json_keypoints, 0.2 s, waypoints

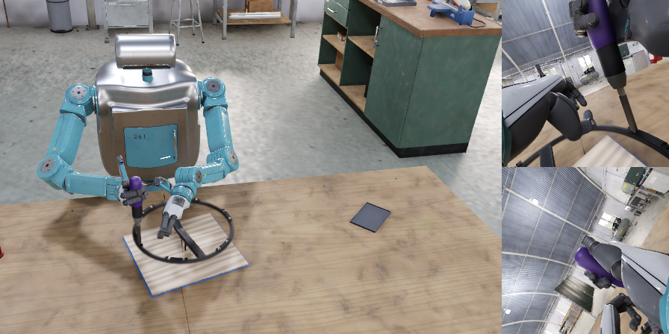R 742 -39 299, 46 79 40, 85 -53 7, 0, tips 67 95 78, 21 31 75, 5 28 63. L 767 -32 144, 43 -47 -77, -85 6 -52, 3, tips 18 -34 107, 18 -60 108, 6 -43 74. Base. Camera 1924 -111 1093, -82 24 -52, 25 97 5
{"right": {"points": [687.0, -134.6, 251.2, 733.8, -34.2, 298.4, 750.8, -44.7, 299.7], "thumb": [66.8, 95.1, 78.2], "index": [21.2, 30.6, 75.1], "middle": [5.0, 27.6, 62.7]}, "left": {"points": [715.2, 24.0, 235.8, 757.3, -31.7, 137.5, 777.1, -33.2, 149.5], "thumb": [18.0, -33.7, 106.6], "index": [18.2, -60.5, 107.6], "middle": [5.9, -43.3, 73.8]}, "base": [0.0, 0.0, 0.000]}

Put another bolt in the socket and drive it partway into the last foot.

{"right": {"points": [685.3, -136.0, 251.1, 732.1, -35.7, 298.4, 749.1, -46.2, 299.7], "thumb": [64.2, 95.3, 80.1], "index": [21.7, 30.8, 65.7], "middle": [5.7, 32.8, 57.2]}, "left": {"points": [715.1, 24.1, 235.7, 757.2, -31.7, 137.4, 777.0, -33.1, 149.5], "thumb": [18.0, -33.5, 106.7], "index": [18.2, -59.9, 107.7], "middle": [5.8, -43.4, 74.1]}, "base": [0.1, 0.2, 0.000]}
